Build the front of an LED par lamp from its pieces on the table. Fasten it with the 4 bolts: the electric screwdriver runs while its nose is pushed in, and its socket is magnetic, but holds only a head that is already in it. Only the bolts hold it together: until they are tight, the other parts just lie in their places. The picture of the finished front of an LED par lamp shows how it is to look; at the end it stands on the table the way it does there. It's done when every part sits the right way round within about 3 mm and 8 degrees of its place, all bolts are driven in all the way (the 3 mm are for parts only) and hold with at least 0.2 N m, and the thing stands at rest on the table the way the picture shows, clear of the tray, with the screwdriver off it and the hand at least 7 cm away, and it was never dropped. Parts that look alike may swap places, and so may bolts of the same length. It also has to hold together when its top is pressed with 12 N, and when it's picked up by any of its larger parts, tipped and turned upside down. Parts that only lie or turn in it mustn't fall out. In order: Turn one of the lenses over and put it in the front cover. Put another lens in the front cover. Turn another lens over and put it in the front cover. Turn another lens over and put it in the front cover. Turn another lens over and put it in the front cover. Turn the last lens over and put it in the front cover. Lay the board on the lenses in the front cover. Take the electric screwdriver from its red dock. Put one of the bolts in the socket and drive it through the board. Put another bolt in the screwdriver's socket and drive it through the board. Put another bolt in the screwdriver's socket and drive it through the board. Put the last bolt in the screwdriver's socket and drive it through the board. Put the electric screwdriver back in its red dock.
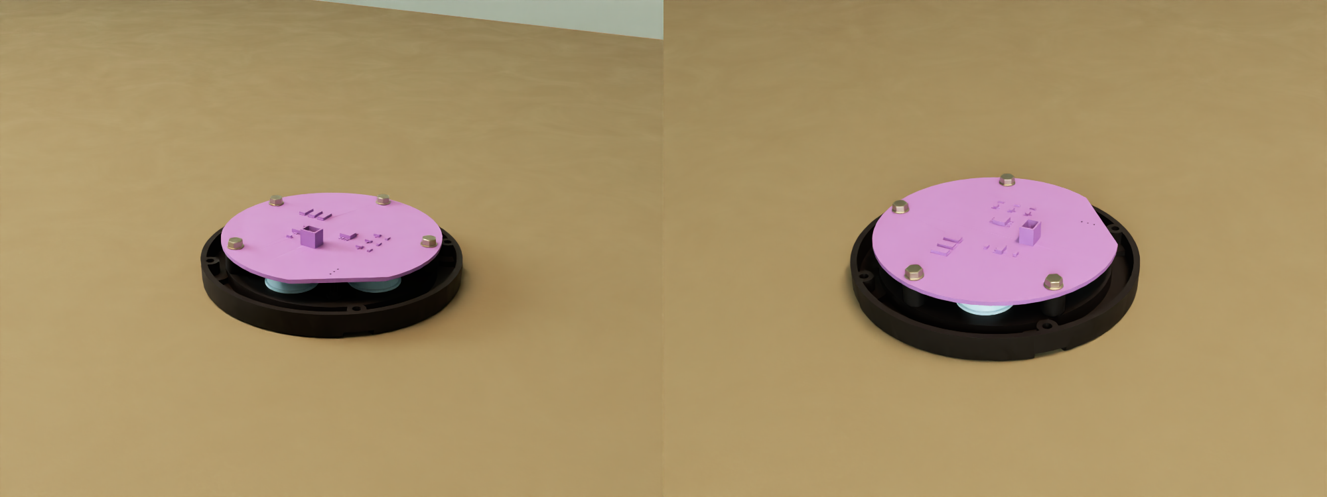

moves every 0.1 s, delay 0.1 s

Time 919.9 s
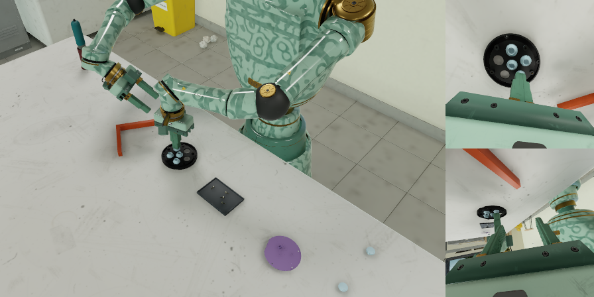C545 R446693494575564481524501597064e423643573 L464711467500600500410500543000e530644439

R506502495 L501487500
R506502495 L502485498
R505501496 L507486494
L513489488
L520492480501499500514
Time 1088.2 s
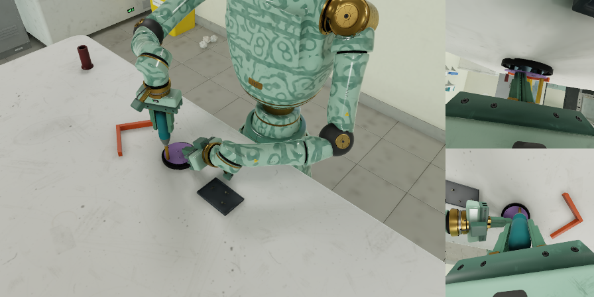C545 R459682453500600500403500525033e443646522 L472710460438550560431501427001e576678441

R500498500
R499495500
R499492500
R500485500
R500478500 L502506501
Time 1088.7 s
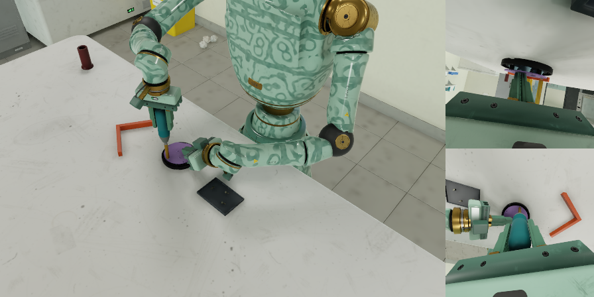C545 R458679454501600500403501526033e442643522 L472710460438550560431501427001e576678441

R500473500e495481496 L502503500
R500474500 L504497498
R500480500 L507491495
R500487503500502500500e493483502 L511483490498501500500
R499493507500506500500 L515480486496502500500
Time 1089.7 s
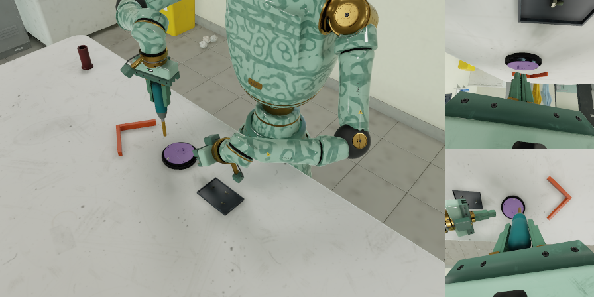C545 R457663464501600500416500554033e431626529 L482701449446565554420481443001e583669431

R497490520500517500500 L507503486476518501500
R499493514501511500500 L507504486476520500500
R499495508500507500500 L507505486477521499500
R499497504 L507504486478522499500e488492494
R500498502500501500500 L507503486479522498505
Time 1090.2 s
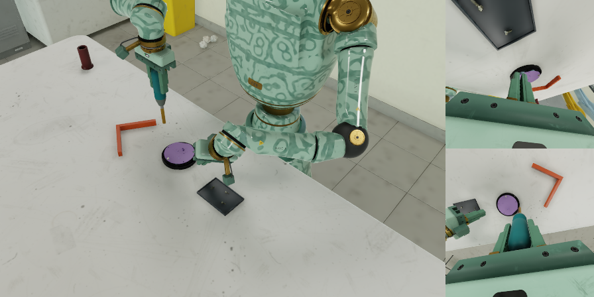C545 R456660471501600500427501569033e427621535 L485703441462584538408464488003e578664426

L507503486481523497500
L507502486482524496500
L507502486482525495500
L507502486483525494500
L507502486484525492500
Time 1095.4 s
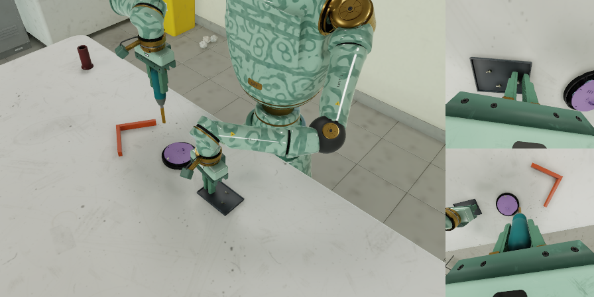C545 R456660471501600500427501569033e427621535 L492715427500600501438499579013e564659426

L500501501500500500497
hold
hold
hold
hold
hold
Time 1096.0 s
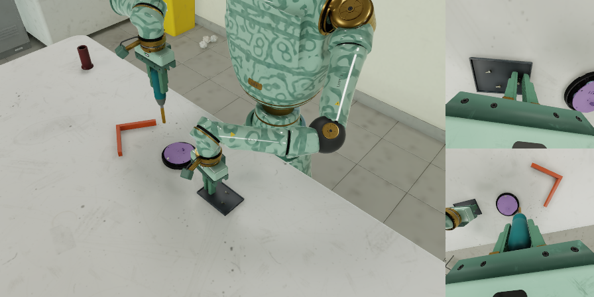C545 R456660471501600500427501569033e427621535 L492716427500600501438500579011e564659426

L500500500500500500503
hold
L500500501500500501497
hold
hold
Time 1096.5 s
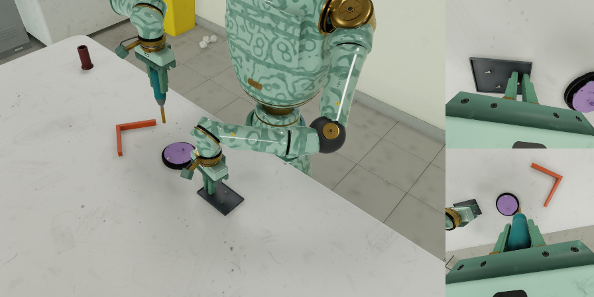C545 R456660471501600500427501569033e427621535 L492716427499600500438499579011e564660426

hold
L500500500501500500497
hold
L500500500500500500497
hold
hold
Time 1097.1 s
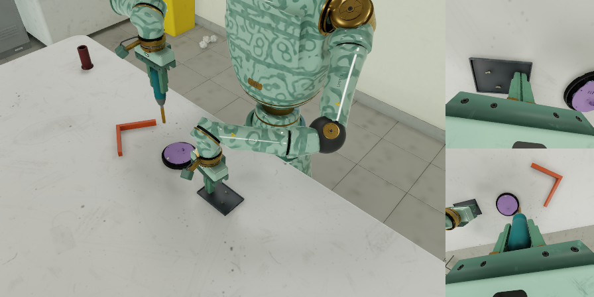C545 R456660471501600500427501569033e427621535 L492716427500600501438499579002e564660426

hold
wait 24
L501499501
L501498501
R502498499 L501494500
R506498496 L500490500
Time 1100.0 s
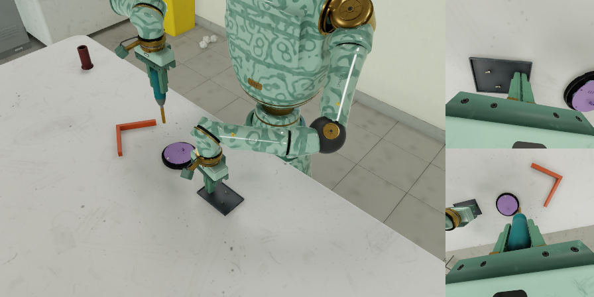C545 R456660470501600500427501569033e427621535 L492715427500600501438499579002e564659425

R512498491 L500487500
R519498486e511501481 L500485500501499501500
R526498480 L501485501503495502500
R534499475 L502487503505491504500
R537499472 L502490504509486507500
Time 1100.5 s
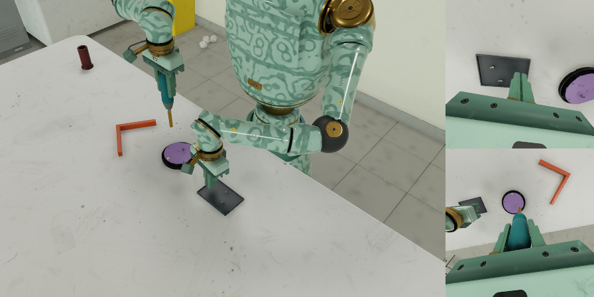C545 R465660463501600500427500569033e434620524 L492708428497600504435495576002e566656423

R539499472e529499467 L503494505512481509500
R539498471 L503496506515478509500
R539498471 L503496506517477509500
R536498473 L503496506519477509500
R531499477e532500478 L504496506520477508500
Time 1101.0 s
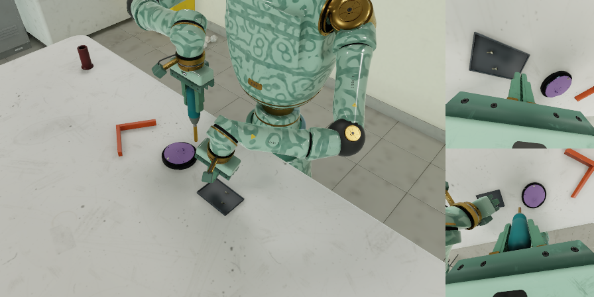C545 R485660447501600501427500569033e451618507 L493705430477594524415469542002e579660423

R523499483 L503496506521478507500
R516499490 L503495506522479506500
R509499495 L503495507523479504500
L504494506524480503500
R500498500 L504494506525482503500
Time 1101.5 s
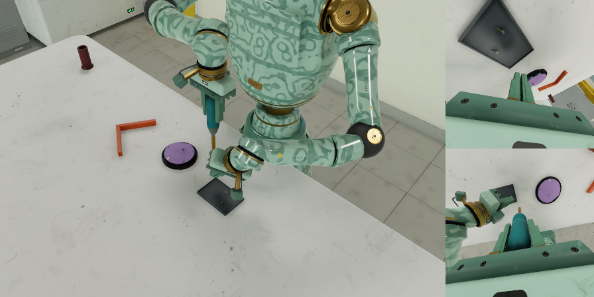C545 R494660440501600500427500569033e459618502 L495703433454576546412454490002e591663425

L505495505526483502500e516510510
L505495505527484501500
L505494505528486500500
L504493505528488499500
L504493505528489499500
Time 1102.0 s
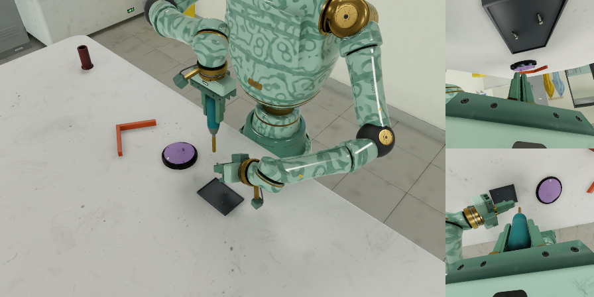C545 R494660440501600500427501569033e459618502 L497700434438549561422470445002e598667430

L502493506526491499500
L500494508523493499500
L496495509517495499500
L494496510510497499500
L494496509505499500500
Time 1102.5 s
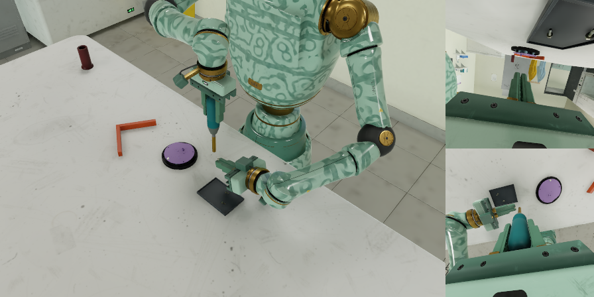C545 R494660440501600500427500569033e459618502 L497697438430524567431500428002e599670433

L495497507
L497498504
L498499502500500500500
L500499501
hold
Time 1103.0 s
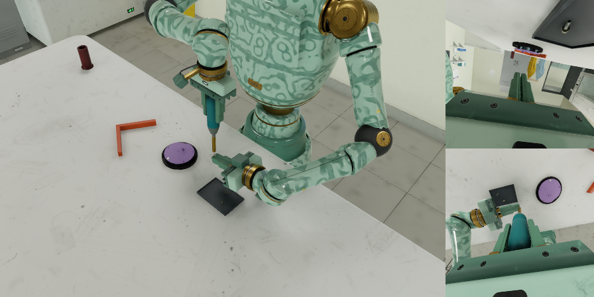C545 R494660440501600500427500569033e459618502 L495696440430523567431501428002e598671434

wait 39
R501500500
R502502499
R502504499
R501505500
R500504501
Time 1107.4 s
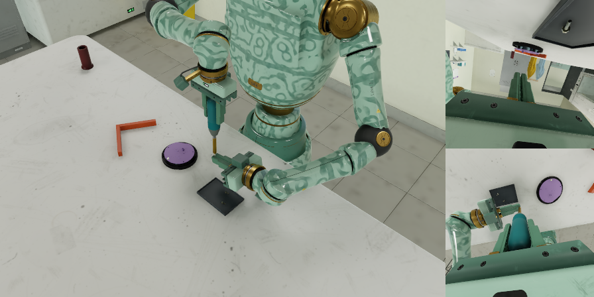C545 R494661440501600500427500569033e459620502 L495696440430523567431501428002e598671434

R500503501
R501504500
R501505500
R501506501 L500497501502500502500
R500506501 L499497501503500504500
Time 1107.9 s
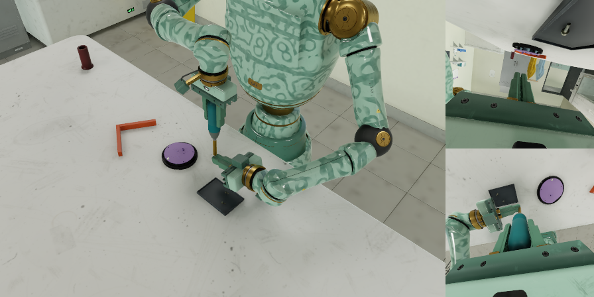C545 R495663440500600500427500569033e460621502 L495697440430522568431501428002e598671434

R500505501 L499497501505500505500
R500504500 L500497501506500506507
R501503500 L500497501506499507500
L499497501506499507500
L499497501505500506507e493508509
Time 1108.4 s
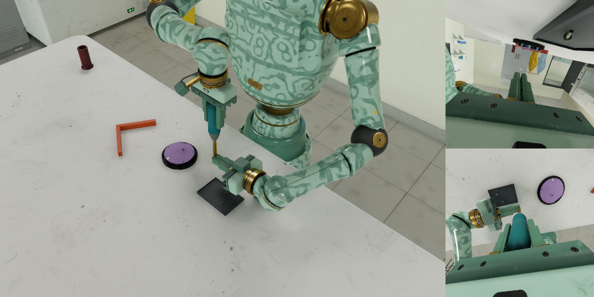C545 R495664440501600500427500569033e460621502 L495697440428510568431501427003e596675437

L499497501504500505500
Le496507508
L500498501
L500497501501500501500
hold
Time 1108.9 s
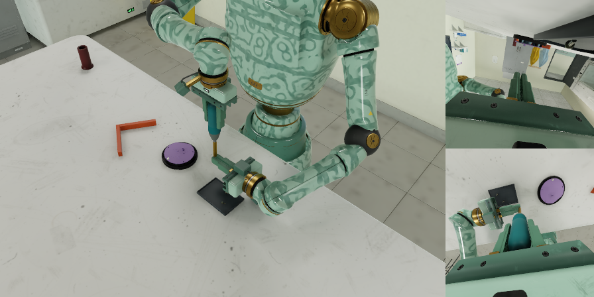C545 R495664440501600500427500569033e460621502 L495697440428504569431501428003e594677440

hold
hold
R500501501
R500499501
R500498501
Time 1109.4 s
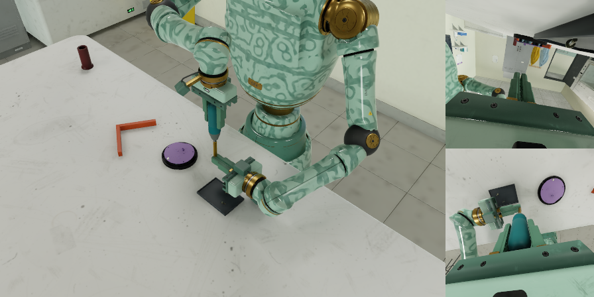C545 R495664440501600500427501569033e460621502 L495696440428504569431501428003e594677440

R500498501
R500499501
hold
hold
hold
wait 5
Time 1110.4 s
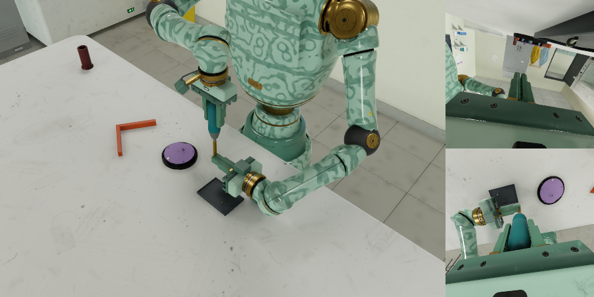C545 R494663440501600500427501569033e459620502 L495696440428503569431501428002e594677440

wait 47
L501499500500500501516
hold
hold
L500500501
hold
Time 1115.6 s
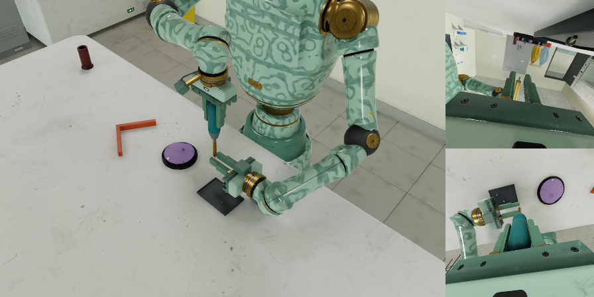C545 R494664440501600500427500569033e459621502 L495696440428502569431501428018e594677440

hold
R500498502
R496498505500501500500 L500501501
R491499509500503500500
R484502517500507500500 L500501501500500499500
R479505524500512500500e472505519 L498502501499500498500
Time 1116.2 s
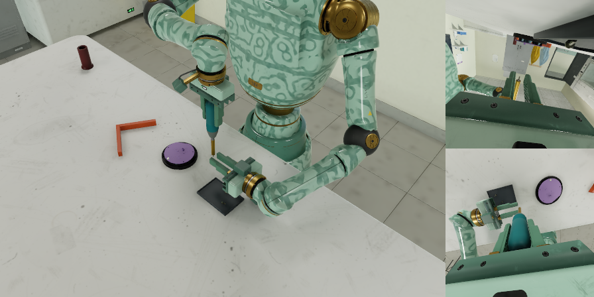C545 R492664442501600500430501571033e454621505 L495696440428502569431501428018e594677440

R474509530500518500500 L491504503496500496500
R473512532501523500500 L483505505493500493497
R475515530501523500500 L473506507489500488500
R480517525501519500500 L465508509485500484500
R487518517501513500500e486513517 L462509509483499482497
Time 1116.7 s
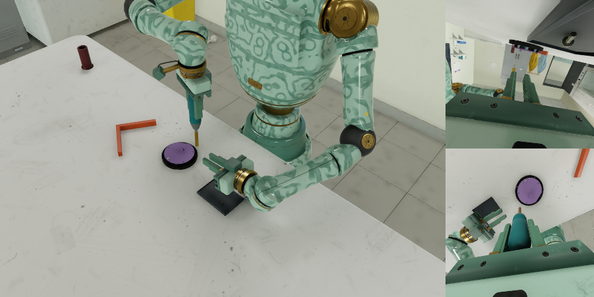C545 R479670458500600500458500591033e439623519 L486699443430521568431501428015e586675436

R493515509500507499500 L465508507484499483500
R497511504500503500500 L473509505487499487497
R499506502 L482510504491499491500
R501502501 L491509503495500495497
L497506501
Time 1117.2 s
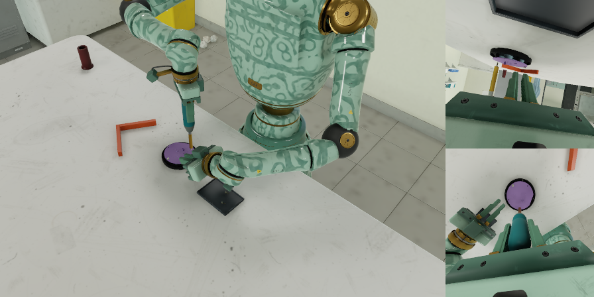C545 R476677461500600500467500595033e437628521 L471705447438551560431501427001e574670432

L499503500499500500497
hold
hold
L501499501
hold
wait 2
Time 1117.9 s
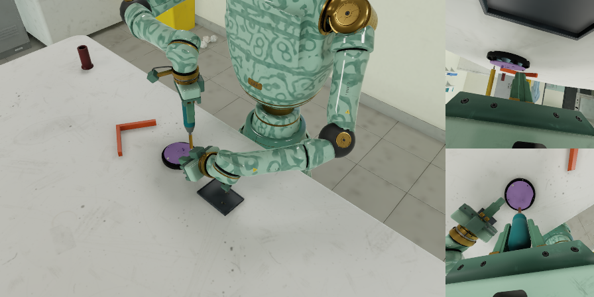C545 R476677461500600500467500594033e437628521 L470706447439552559431501428000e574670432

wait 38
L500499501
R501500500 L497500504
R502501501 L493500508
R502502501 L488501513
R502501501 L485502516
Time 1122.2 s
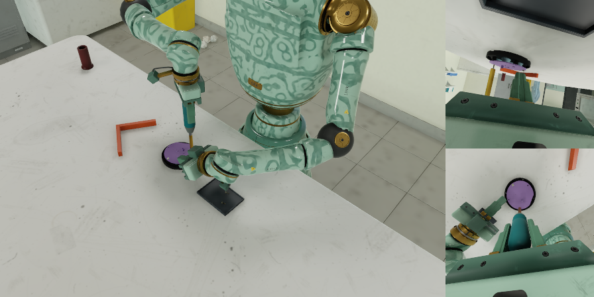C545 R476678461500600500467500594033e437628521 L468706449439552559431501428000e571671433

R501501501 L486504516
R501501500 L490505511
R501501500 L495507506
R501501500 L499507503
L501506501
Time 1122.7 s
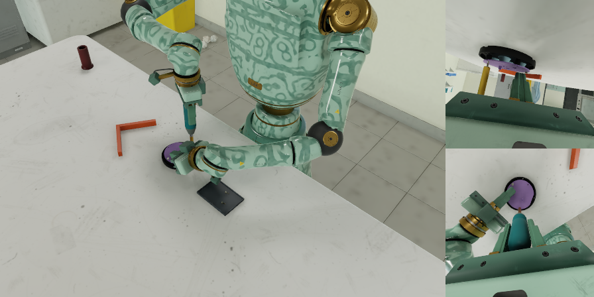C545 R477679461500600500467500594033e437629521 L463709455439552559431501428000e567673436

R500500501 L500504500
R500500500 L501506500
L501507500
L502508500
R501499501
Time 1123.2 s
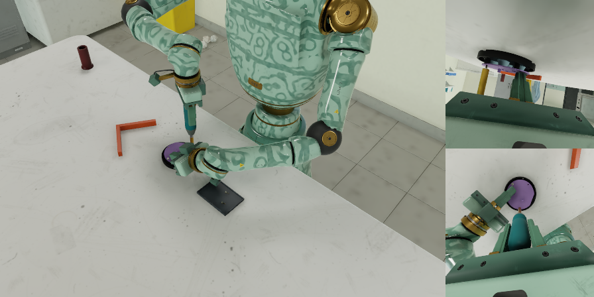C545 R477680461500600500467500594033e438630521 L462710455438551559431500427000e567673437

R500499501
R499499501
R499499499
hold
R501499500
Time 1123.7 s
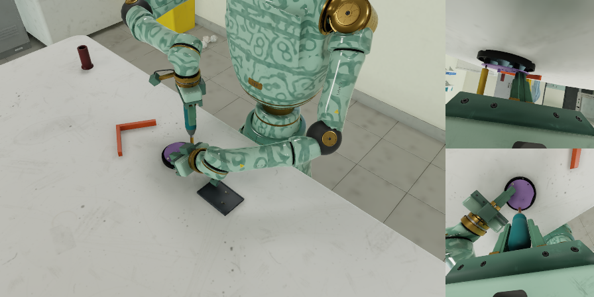C545 R477680461500600500467500594033e438630521 L462710455437550560431500427000e567673437

R501499501
R500499501
R499499500
hold
hold
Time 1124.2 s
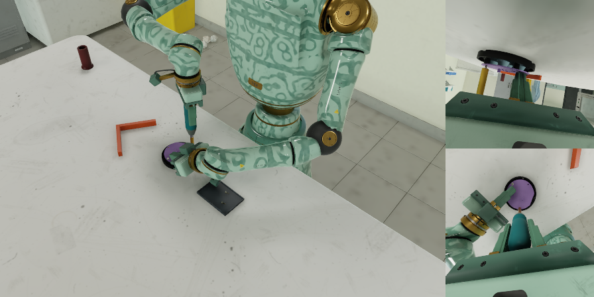C545 R477680462500600500467500594033e437630522 L462710455437550560431500427000e567673437

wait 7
R500500500
R500501500
R500502500
R499502500
R499503500
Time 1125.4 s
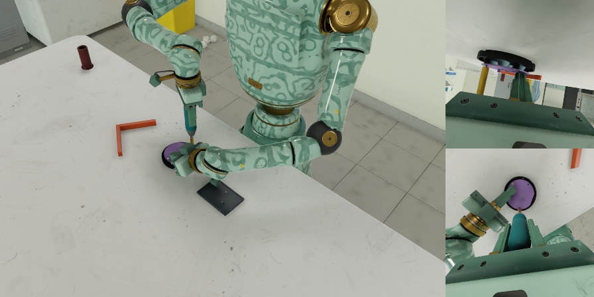C545 R477681461500600500467500594033e437630522 L463710455437551559431500427000e567673437

R499504500
R499504500
R500504500
hold
hold
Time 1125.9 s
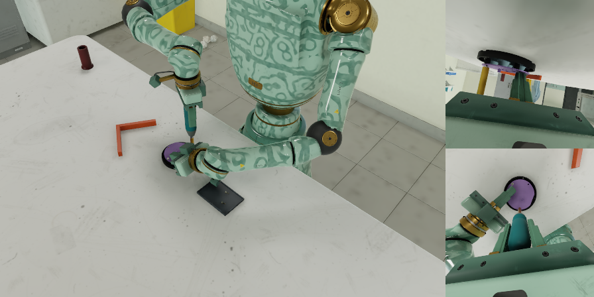C545 R477681461500600500467500594033e438631521 L463710455437551559431500427000e567673437

R499503500
hold
hold
hold
hold
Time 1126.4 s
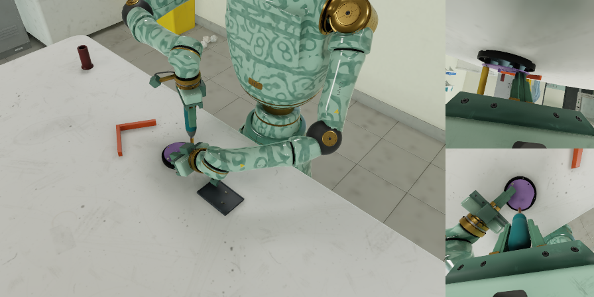C545 R477681461500600500467500594033e438631522 L463710455437551559431500427000e567673437

hold
R500504501
hold
hold
R499503500
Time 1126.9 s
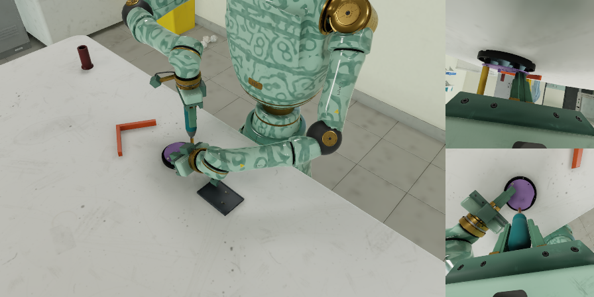C545 R477682462500600499467501594033e437631522 L463710455437551559431500427000e567673437

hold
hold
hold
R500504500
hold
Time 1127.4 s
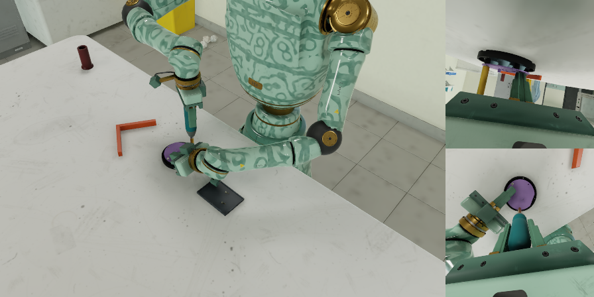C545 R477682461500600500467500594033e438631522 L463710455437551559431500427000e567673437

hold
R499503500
hold
hold
hold
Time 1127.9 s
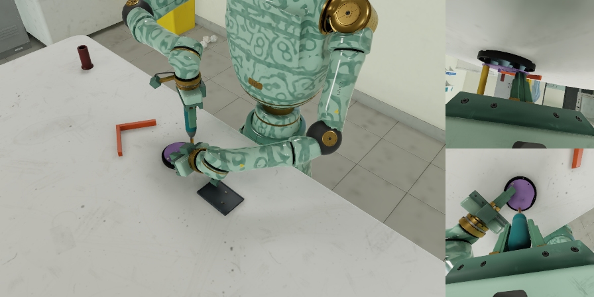C545 R477682461500600500467500594033e438631522 L463710455437551559431500427000e567673437

hold
R499504500
hold
hold
hold
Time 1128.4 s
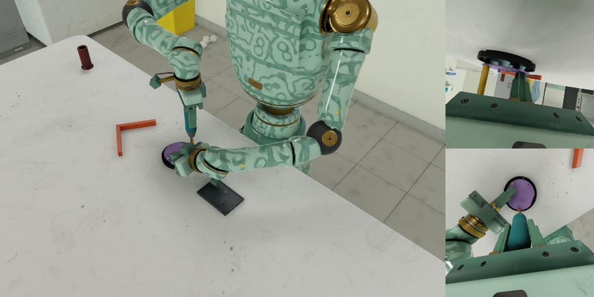C545 R477682461500600500467500594033e438631522 L463710455437551559431500427000e567673437

hold
hold
hold
R500504501
L501508500
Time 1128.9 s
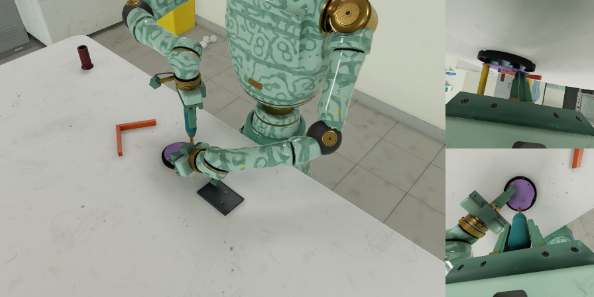C545 R477682461500600500467500594033e438631522 L463710455438551559431500427000e567673437

hold
hold
hold
hold
hold
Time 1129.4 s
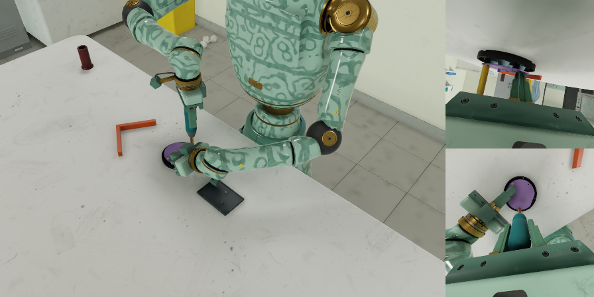C545 R477682462500600499467500594033e438631522 L462710455438551559431500427000e567673437

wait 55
R499503500
R499502500
R499500500
R499498500
R499495500
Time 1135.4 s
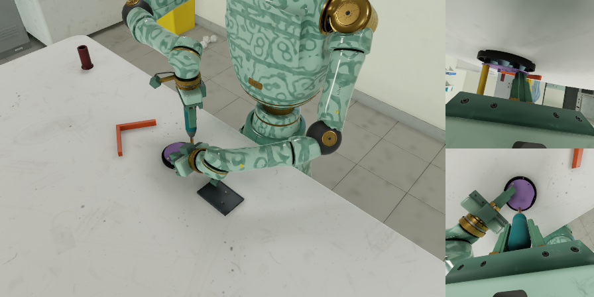C545 R477682461500600500467500594033e437631522 L462710455438551560431500427000e567673437

R499491500 L502508500
R500485500
R501478500 L502506500
R500473500e499483498 L503503500
R500475500 L505497498
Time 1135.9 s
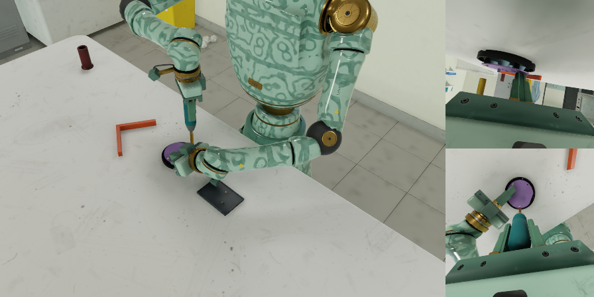C545 R477673461500600500467500594033e437624521 L463710455438551559431500428000e567673437

R499481501 L508490494e507498495
R497488502500498500500 L512483489497501500500
R493493504500495500500 L517481485494503501500
R486493506500491500500 L519484483488508503500
R479491509500486500500 L518489483482514505500
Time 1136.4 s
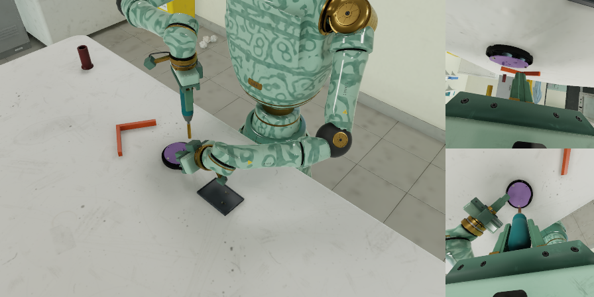C545 R472666463500600500458500591033e435621523 L471702447441558557426489434000e573669431

R471488513500482500500 L515496486474520506500
R467487515500479500500 L512500489469525507500
R470488514501481500500e488503520 L511503491467530507500
R475490512501484500500 L511504490467532506500
R483493508500489500500 L511503490469534504500
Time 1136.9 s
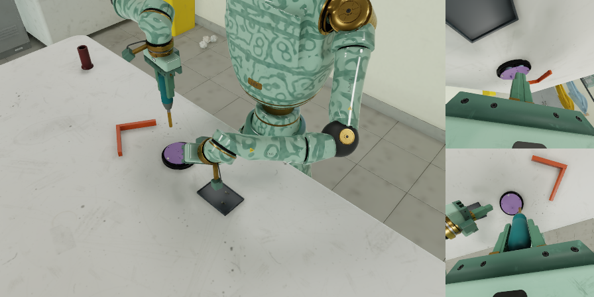C545 R458661469501600500432500574033e428621533 L476702442455578545411457486000e572663426

R490495505500493500500 L511503490471536502500
R496497503 L510502490473537501500
R499498501500499501500 L511502490474538500514
L511502491476540497507
L511502490478541495500
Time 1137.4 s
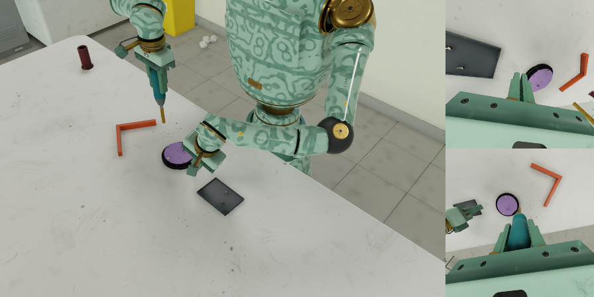C545 R456660471500600500428500569033e427621535 L482704437478595524432468565009e566657423

L511501490481541494500
L511501490483542494500e487495500
L510500491486543494500
L510500491489545495500
L509500491493546497500
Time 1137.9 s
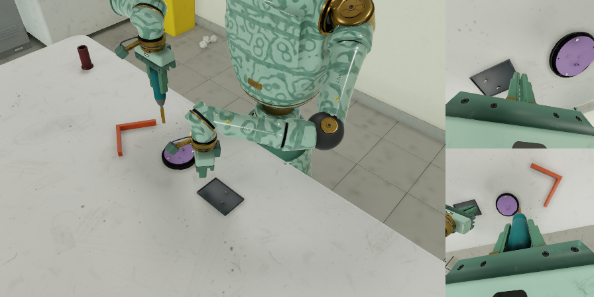C545 R455660471500600500428500569033e427621535 L488705431497600504501496600004e561653423

L509501491496547498500
L509501492498547499500
L508500492500548500504
L508500492500549500500e508506502
L509500493500549500500
